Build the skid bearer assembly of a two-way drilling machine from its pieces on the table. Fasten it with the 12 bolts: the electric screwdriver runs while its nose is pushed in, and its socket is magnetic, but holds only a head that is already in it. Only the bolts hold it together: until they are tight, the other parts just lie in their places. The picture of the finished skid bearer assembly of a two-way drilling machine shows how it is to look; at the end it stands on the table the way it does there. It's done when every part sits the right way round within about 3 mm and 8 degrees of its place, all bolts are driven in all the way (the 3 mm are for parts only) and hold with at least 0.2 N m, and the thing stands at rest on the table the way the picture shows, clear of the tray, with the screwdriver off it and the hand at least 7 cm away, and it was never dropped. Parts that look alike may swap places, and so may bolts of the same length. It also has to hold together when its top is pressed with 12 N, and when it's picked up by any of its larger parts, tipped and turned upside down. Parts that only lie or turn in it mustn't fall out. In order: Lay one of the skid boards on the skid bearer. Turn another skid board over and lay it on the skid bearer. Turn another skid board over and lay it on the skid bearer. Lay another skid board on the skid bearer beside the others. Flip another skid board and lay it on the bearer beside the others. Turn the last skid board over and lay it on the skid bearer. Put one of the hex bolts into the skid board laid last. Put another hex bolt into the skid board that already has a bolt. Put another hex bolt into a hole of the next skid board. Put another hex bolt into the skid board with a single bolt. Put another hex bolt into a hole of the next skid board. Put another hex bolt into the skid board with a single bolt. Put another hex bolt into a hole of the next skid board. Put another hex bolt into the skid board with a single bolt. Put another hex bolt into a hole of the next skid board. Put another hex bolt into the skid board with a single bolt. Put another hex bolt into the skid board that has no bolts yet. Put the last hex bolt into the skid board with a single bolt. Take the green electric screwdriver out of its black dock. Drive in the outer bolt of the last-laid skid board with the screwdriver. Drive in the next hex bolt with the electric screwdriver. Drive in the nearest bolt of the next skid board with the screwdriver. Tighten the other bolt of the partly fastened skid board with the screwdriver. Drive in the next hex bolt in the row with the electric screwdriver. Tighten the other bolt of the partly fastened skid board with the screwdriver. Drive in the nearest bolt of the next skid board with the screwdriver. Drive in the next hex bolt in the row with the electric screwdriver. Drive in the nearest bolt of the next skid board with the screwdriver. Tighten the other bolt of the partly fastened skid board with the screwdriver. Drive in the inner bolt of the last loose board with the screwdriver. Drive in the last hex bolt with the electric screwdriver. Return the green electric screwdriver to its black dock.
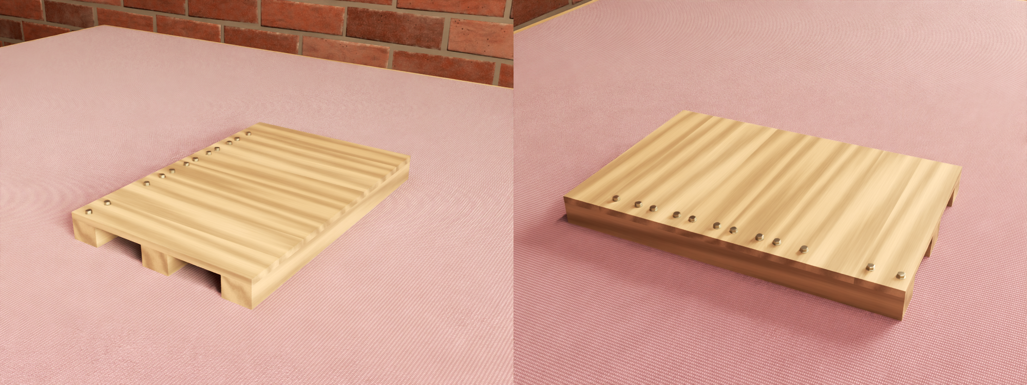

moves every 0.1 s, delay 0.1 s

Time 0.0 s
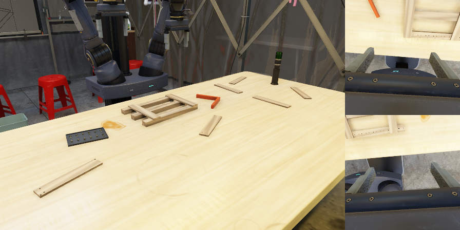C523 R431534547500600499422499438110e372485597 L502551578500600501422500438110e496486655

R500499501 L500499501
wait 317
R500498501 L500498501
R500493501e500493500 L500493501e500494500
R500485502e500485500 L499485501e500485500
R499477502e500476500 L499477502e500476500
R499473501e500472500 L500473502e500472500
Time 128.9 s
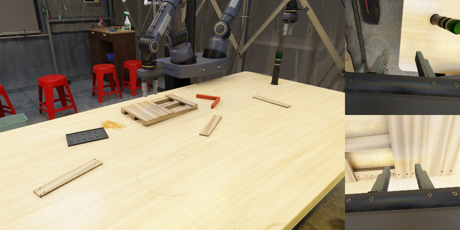C523 R469601545500600501423500436048e502486587 L683548684500600501422500437052e619468722

hold
hold
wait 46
R499497501
R499495501499500500504
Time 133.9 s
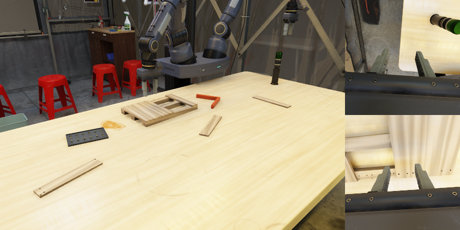C523 R469601545500600501423500436048e502486588 L683548684500600501422500437052e619468722

R501491501
R503488502500498500500
R510485502500493500500
R518484502500487500505e509489512
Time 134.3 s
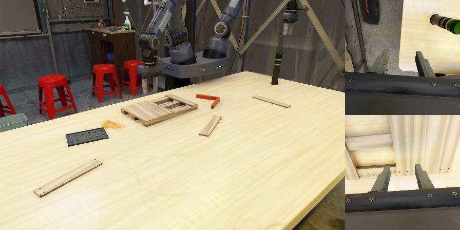C523 R470597546500600500425500434048e502483590 L683548684500600501422500437052e619468722

R531486503500481500505
R541490504500476500504
R548494505500473500497
R551497506500472500500
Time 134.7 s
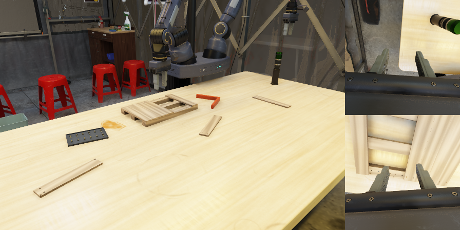C523 R484592547500600500447500415052e506478596 L683548684500600501422500437052e619468722

R554499506500471500500
R553500506500471500500
R553499507500471500500e518498507
R552498507500472500500
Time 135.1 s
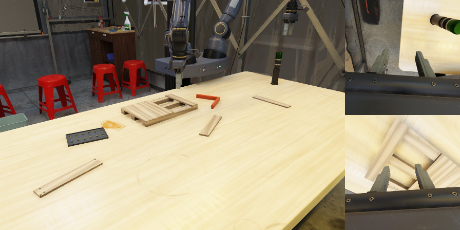C523 R507592549499600500487500401050e512475601 L683548684500600501422500437052e619468722

R552499506500472499500
R553500504500471499500
R553500504500471500500
R553500505500471500504
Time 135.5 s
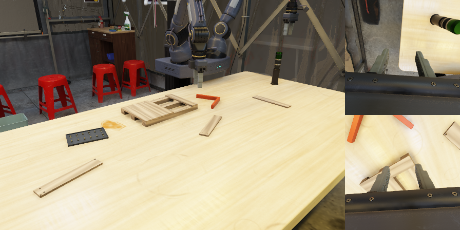C523 R529592550500600500529500404050e519475603 L683548684500600501422500437052e619468722

R553500505500471499500
R552500504500472499500e522508499
R553500505500471500500
R554500506500471500500
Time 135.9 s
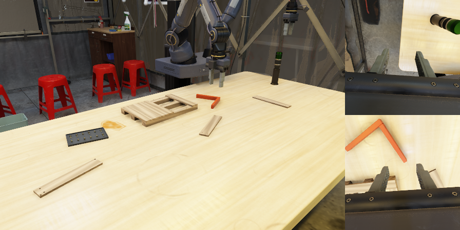C523 R551592552500600500565500424054e527477602 L683548684500600501422500437052e619468722

R553500506500471500500
R551500505500472499500
R551500505500472499500
R553499505500471499503
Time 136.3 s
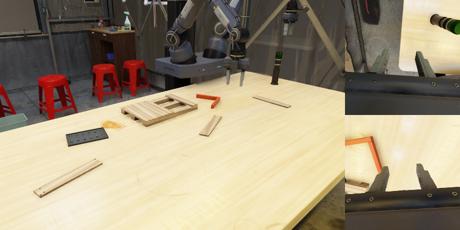C523 R574592554500600500591500458054e536482601 L683548684500600501422500437052e619468722

R552498505500472500500e525519498
R554498506500471500500
R553499506500471499500
R552500505500471499495
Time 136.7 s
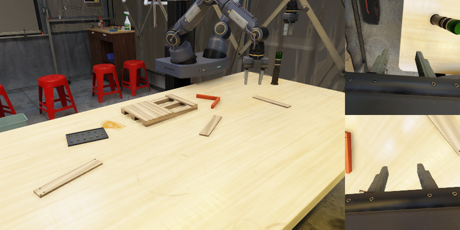C523 R597592556499600500600501498057e546490600 L683548684500600501422500437052e619468722

R553501504500471499500
R554500504500471499500
R551500504500473499500
R545501505500475499500
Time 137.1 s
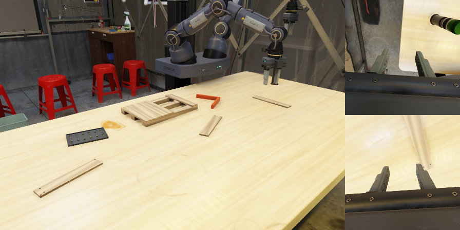C523 R619592557500600500592500539052e557503598 L684548684500600501422500437052e619468722

R536504505500480500500
R525507503499486500500
R513510502500492499500
R504511501500497499500
